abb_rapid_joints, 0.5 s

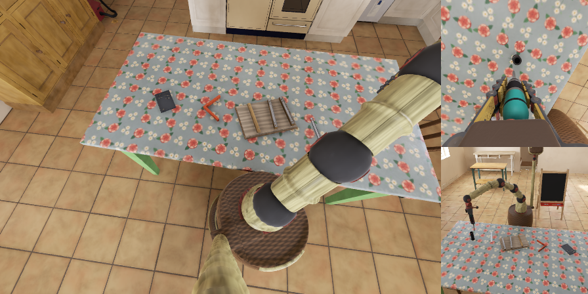R joints 69 35 13 56 0 77 26, 290 -684 1039, -1 2 -100, -100 9 2, 34. Torso joints 155. Base. Camera 31 163 1624, 38 -12 -91, -31 -95 0
MoveAbsJ [69.0,35.2,13.3,56.3,0.0,77.0,26.1], vmax, fine, tool0;
g_MoveTo 33.7;
Set_torso [154.5];
Set_base [0.0,0.0,0.0];

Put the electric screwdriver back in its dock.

MoveAbsJ [71.4,40.9,10.9,50.2,-0.4,79.5,23.7], vmax, fine, tool0;
g_MoveTo 0.0;
Set_base [-0.1,-0.1,0.0];
